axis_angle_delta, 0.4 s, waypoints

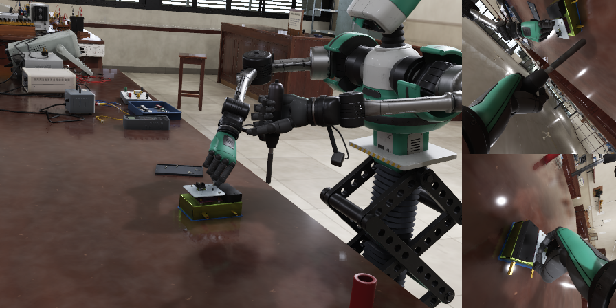R 592 42 63, 41 -8 -91, 18 98 0, 0, tips 18 40 105, 19 54 106, 7 44 66, -10 42 59, -21 41 53. L 622 290 286, 99 -8 -10, 10 98 18, 0, tips 36 -62 104, 20 -37 67, 5 -37 67, -9 -32 63, -21 -30 61. Base. Camera 1105 1400 540, -37 -89 -26, -93 36 8

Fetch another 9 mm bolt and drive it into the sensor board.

right position: 0.0 0.0 0.0; gripper: 0.0; thumb: 0.0 0.2 0.0; index: 0.0 -0.1 0.0; middle: 0.0 0.0 0.0; ring: 0.0 0.0 0.0; little: 0.1 -0.1 0.1
left position: 0.0 0.0 0.0; rotation: 0.03 1.00 0.03 0.4; thumb: -0.2 -0.3 -0.2; index: 0.1 -0.6 -1.0; middle: 0.0 -0.9 -1.0; ring: -0.1 -0.8 -1.2; little: -0.1 -1.1 -1.3
base: 0.0 0.0 0.0
